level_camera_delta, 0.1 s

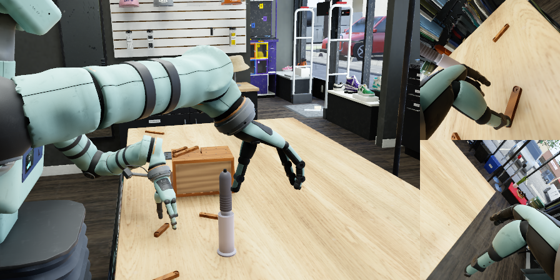R 83 247 615, 0 100 0, 99 0 17, 81, tips 13 -10 103, 18 89 104, 3 89 105. L -132 506 1012, 0 100 0, -57 0 82, 44, tips 12 -1 104, 12 -78 105, 5 -37 62. Base. Camera 543, -1 27 96, 100 3 0

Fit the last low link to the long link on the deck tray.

R500500500500500500500 L499499500500518500506t500504500i500496500m500500500 B500500500
